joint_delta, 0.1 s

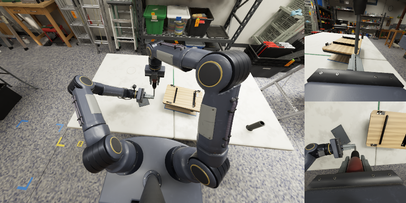R joints -38 46 -7 74 -12 72 37, 491 36 300, -1 1 -100, -1 -100 -1, 35. L joints 30 70 20 87 46 61 35, 490 48 132, -1 -99 -12, -100 1 0, 2. Torso joints 558. Base. Camera 42 8 797, 52 5 -85, 10 -100 0

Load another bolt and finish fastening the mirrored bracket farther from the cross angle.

R500502499502499497501466 L500495503503502504501498 B500500500
